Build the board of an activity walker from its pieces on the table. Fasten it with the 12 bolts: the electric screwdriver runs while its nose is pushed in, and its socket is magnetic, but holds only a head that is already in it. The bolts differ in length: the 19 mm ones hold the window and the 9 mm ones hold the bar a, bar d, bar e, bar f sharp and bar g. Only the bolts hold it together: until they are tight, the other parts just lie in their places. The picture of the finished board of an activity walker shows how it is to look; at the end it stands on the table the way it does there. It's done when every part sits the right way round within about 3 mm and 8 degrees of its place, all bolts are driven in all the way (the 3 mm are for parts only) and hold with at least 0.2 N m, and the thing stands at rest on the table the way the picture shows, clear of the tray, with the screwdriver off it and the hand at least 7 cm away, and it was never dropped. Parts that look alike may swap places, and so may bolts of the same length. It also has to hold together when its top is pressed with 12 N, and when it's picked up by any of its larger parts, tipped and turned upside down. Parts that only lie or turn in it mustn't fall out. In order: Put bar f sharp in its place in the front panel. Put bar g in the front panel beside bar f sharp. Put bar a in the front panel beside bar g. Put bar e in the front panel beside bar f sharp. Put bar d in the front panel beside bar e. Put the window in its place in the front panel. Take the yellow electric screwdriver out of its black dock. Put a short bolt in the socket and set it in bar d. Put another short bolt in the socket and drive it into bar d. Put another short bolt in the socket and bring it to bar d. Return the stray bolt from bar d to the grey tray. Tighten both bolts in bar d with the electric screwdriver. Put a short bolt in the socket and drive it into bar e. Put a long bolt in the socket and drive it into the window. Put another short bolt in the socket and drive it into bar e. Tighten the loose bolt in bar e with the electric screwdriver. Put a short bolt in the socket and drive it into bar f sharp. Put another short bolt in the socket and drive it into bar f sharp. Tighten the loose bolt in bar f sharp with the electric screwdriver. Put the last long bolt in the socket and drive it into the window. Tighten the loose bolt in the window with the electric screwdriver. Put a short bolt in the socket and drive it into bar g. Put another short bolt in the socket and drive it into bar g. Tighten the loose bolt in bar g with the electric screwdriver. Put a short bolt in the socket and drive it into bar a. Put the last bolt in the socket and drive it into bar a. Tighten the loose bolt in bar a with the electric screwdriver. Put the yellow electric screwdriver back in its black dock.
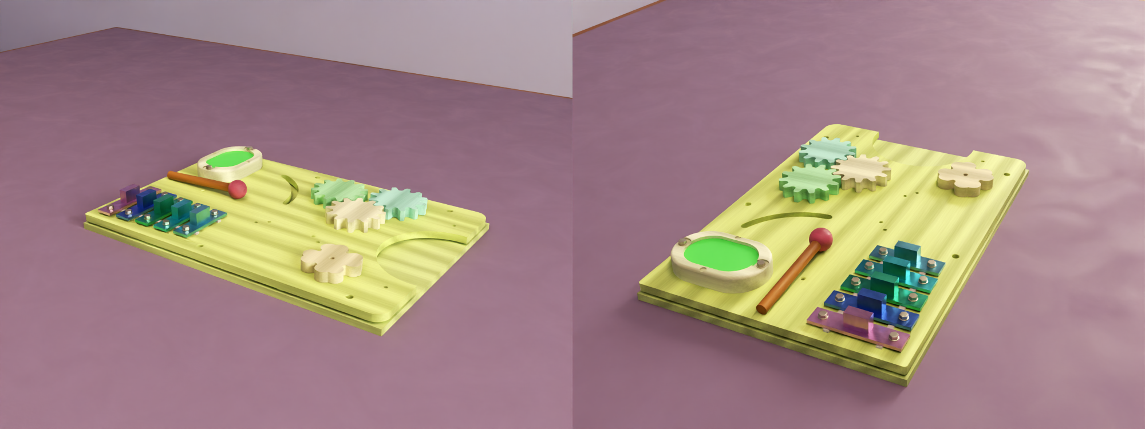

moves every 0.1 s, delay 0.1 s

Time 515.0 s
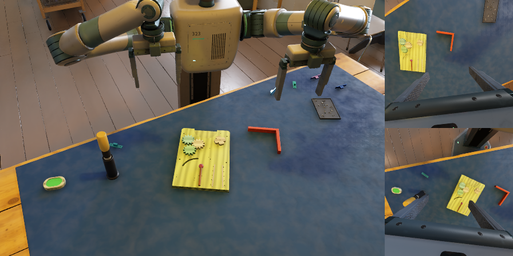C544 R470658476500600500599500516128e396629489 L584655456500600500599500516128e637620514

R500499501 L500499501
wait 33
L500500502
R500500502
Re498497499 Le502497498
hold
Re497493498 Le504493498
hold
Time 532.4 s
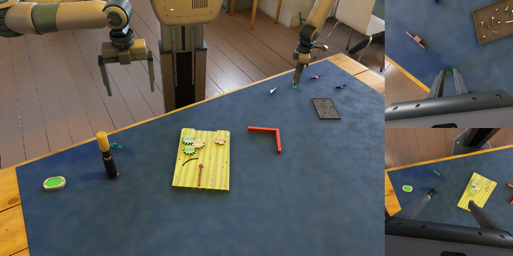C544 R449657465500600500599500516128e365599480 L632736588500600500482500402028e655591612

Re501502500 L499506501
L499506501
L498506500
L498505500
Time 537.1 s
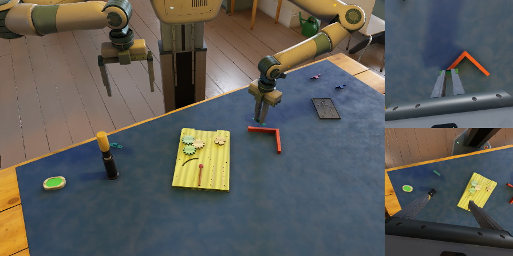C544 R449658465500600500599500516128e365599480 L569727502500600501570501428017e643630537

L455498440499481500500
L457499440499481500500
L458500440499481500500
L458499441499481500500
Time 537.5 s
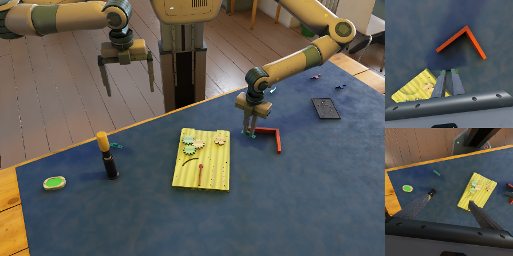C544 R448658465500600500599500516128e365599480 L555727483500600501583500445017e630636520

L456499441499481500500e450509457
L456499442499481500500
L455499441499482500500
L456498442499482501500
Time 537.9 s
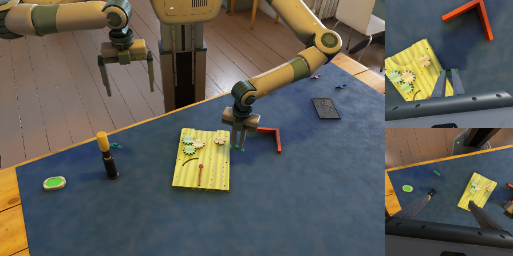C544 R448658465500600500599500516128e365599480 L541727464500600501593500464017e615639506

L457498444499482501500
L461500449499483500500
L469507458499486500500
L478513469499490500500
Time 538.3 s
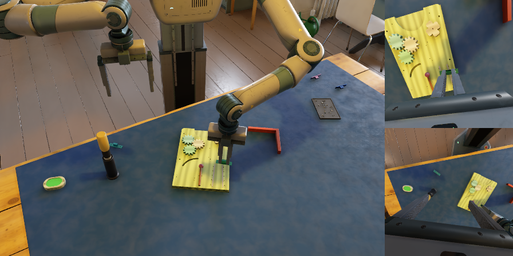C544 R448658465500600500599500516128e365599480 L527727446499600501599501483017e597641495

L489517482499494500500
L496516493
L500511499
L500506501
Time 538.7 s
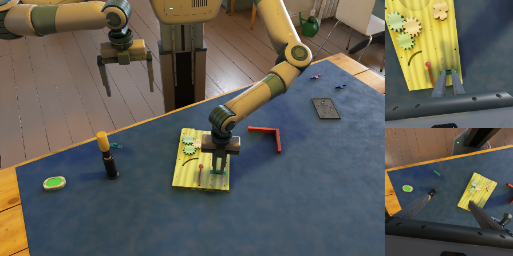C544 R448658465500600500599500516128e365599480 L523733439499600501599501490017e586644492

hold
L500501501
hold
hold
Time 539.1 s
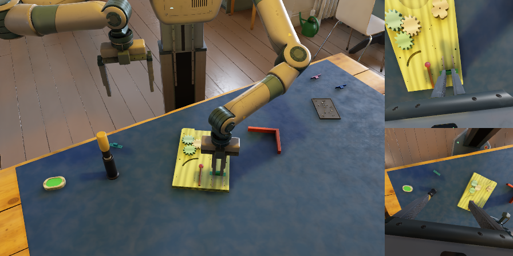C544 R448658465500600500599500516128e365599480 L522734439499600500599501490017e586645493

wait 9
L501500501
L502502502500499500500e497498498
L502503502
hold
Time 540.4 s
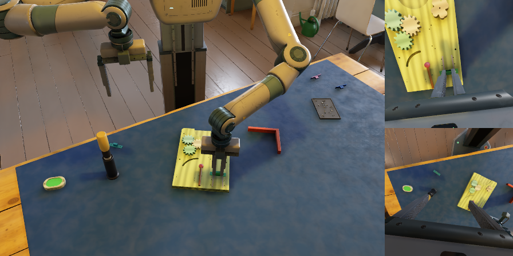C544 R448658465500600500599500516128e365599480 L523734439500600500600500490017e586645493

L501501501500500500500
L501501501
L501501501
L501501501
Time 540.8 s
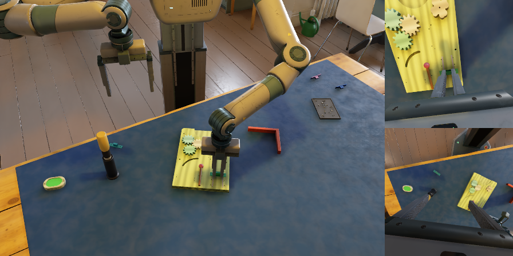C544 R448658465500600500599500516128e365599480 L523735439500600501600500490017e585644492

L501501501
L501501501
hold
L501500501
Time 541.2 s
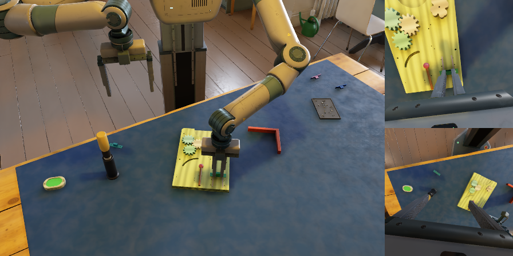C544 R448658465500600500599500516128e365599480 L523736439500600501600500490017e585645493

L500500501
L500501501
hold
L501499501
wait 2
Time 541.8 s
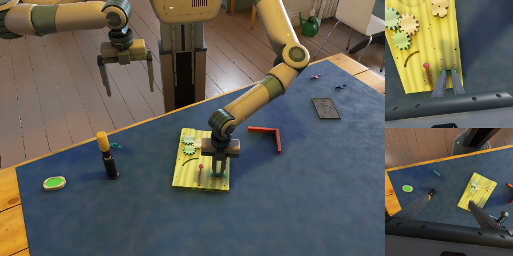C544 R448658465500600500599500516128e365599480 L523736439500600500600500490017e585645493

hold
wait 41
L500499502500500500515
L500499502500500500511
hold
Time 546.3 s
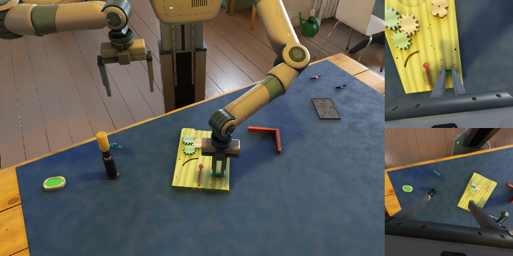C544 R448658465500600500599500516128e365599480 L523736439500600501600500490032e585645493

hold
L501497501
L501493501
L500486501
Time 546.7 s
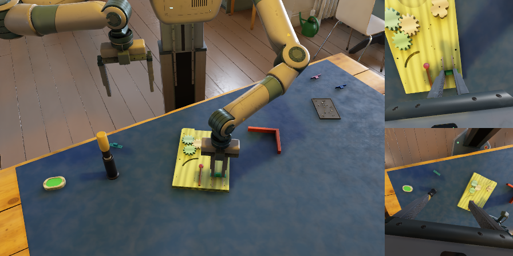C544 R448658465500600500599500516128e365599480 L523736440500600501600500490028e585645493

L500477501
L499472501
L500473501
L500480502
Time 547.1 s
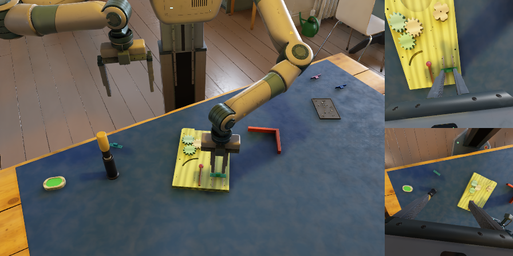C544 R448658465500600500599500516128e365599480 L523729439500600500600500491028e587643492

hold
L501494501
hold
hold
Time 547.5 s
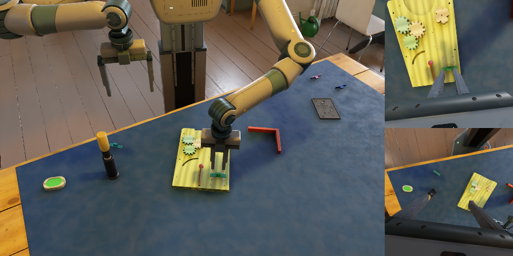C544 R448658465500600500599500516128e365599480 L523726440500600501600500490028e588641491

hold
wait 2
B499502504
B497507517
B494513534
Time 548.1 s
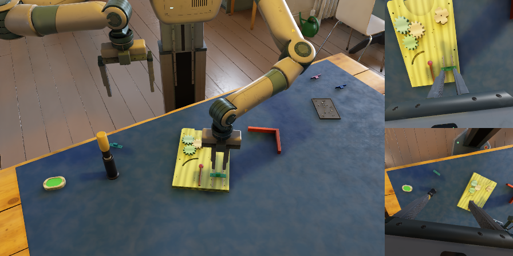C544 R449658465500600500599500517128e366599480 L524726440500600501600500491028e588640492

B491520550
B488525561
B487527567
B488525566
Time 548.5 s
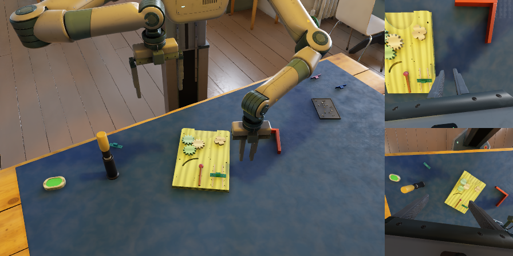C544 R477658466500600500595500532128e388599469 L554726452500600501600500506028e607640510

B489522559
B491518546
B495511529
B498504512
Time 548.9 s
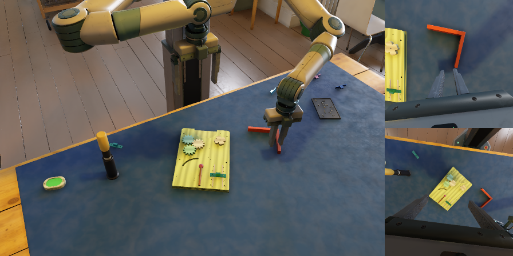C544 R504657471500600500589500546128e418599460 L583725470499600500598501522028e627640537

hold
hold
hold
hold
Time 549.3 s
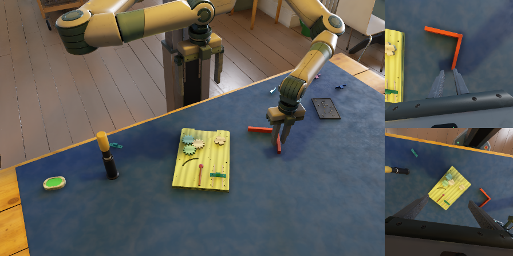C544 R505658471500600500588500547128e422599459 L583726470500600501597500523028e629641541

hold
hold
hold
hold
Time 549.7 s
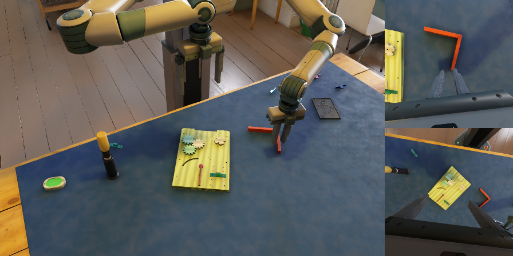C544 R505658471500600500588500547128e422599459 L584725471500600500597500523028e629640541

hold
hold
hold
hold
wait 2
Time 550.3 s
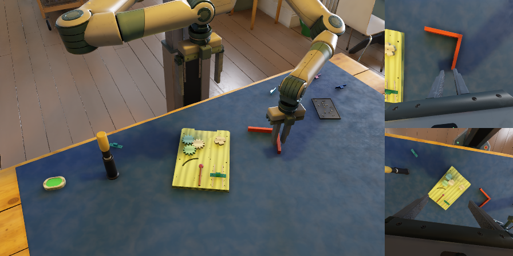C544 R505658471500600500588500547128e422599459 L584726471500600501597500523028e629640541

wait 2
R498501502500501500460
R494504503500502500460
R487510504501504500460
R476518505502506500481
R466526506502509499500
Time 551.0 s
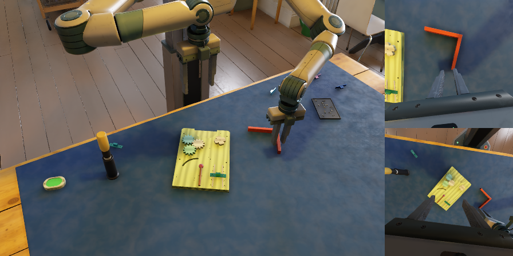C544 R504659471500600500589500545080e420600460 L584726471500600501597500523028e629640541

R456533506503511499500
R451538507503513499500
R448541509503514500500
R448542510503514500500
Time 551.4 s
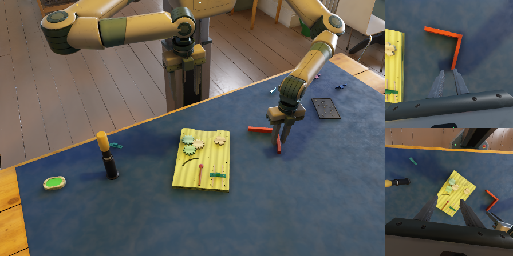C544 R491669473501600504594497535070e405604467 L584725471500600501597500523028e629640541

R447541510503514500500
R447541510504514500500
R446540509504514500500
R446541509504514500500
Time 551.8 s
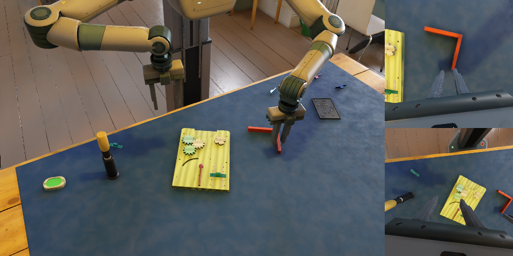C544 R474683475503600507598496520070e389605480 L584725471500600501597500523028e629640541

R445541508503514501500
R444541507503514501500
R444541506503514501500
R445541505504514501500
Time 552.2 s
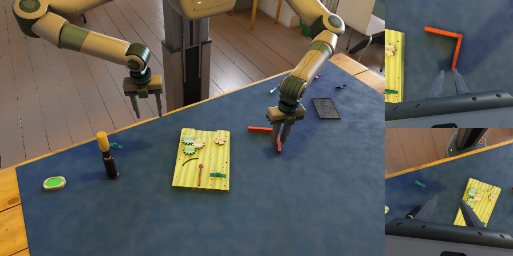C544 R457696478504599511600496504070e377602493 L584725471500600501597500523028e629640541

R446542506504514501500
R447542506504514501500
R446542506503514501500
R448542506503513502500
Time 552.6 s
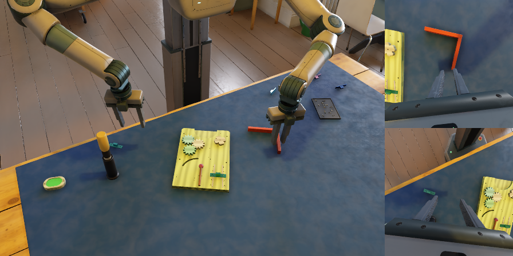C544 R439710479505599516599497488070e371599501 L584725471500600501597500523028e629640541

R451540507503512502500
R459539507503511502500
R468537506502508501500
R480533504501506501500
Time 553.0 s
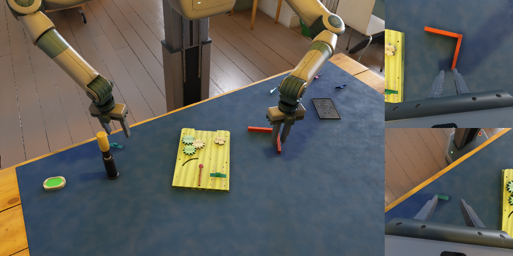C544 R423724481506598519597499474070e369598504 L584725471500600501597500523028e629640541

R490527503
R496519502
hold
hold
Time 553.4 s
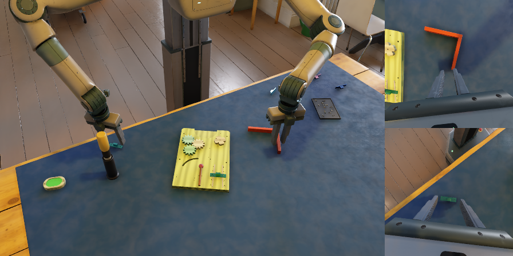C544 R418734482507598520595500469070e371602502 L584726471500600501597500523028e629640541

hold
hold
R501499501
hold
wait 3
